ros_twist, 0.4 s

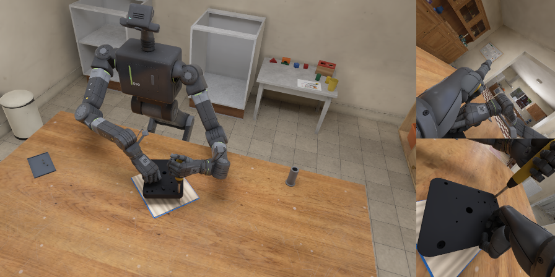R 466 195 79, 0 1 -100, 25 97 1, 4, tips 17 33 106, 18 61 108, 6 44 74, -10 40 66, -21 39 59. L 484 284 272, -21 -97 15, -97 18 -15, 0, tips 67 -94 80, 21 -42 78, 5 -39 76, -11 -36 73, -29 -45 75. Base. Camera 1317 625 1126, -75 -17 -65, -27 96 7

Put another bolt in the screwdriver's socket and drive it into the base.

right_twist: {linear: {x: -0.001, y: 0.000, z: 0.001}, angular: {x: 0.00, y: 0.00, z: 0.00}}
right_gripper: {position: 0.006}
right_thumb: {thumb_x: 0.000, thumb_y: 0.000, thumb_z: 0.000}
right_index: {index_x: 0.000, index_y: 0.000, index_z: 0.000}
right_middle: {middle_x: 0.000, middle_y: 0.000, middle_z: 0.000}
right_ring: {ring_x: 0.000, ring_y: 0.000, ring_z: 0.000}
right_little: {little_x: 0.000, little_y: 0.000, little_z: 0.000}
left_twist: {linear: {x: 0.000, y: 0.001, z: -0.004}, angular: {x: 0.00, y: 0.00, z: 0.00}}
left_gripper: {position: 0.001}
left_thumb: {thumb_x: 0.000, thumb_y: 0.000, thumb_z: 0.000}
left_index: {index_x: 0.000, index_y: 0.000, index_z: 0.000}
left_middle: {middle_x: 0.000, middle_y: 0.000, middle_z: 0.000}
left_ring: {ring_x: 0.000, ring_y: 0.000, ring_z: 0.000}
left_little: {little_x: 0.000, little_y: 0.000, little_z: 0.000}
cmd_vel: {linear: {x: 0.000, y: 0.000}, angular: {z: 0.000}}
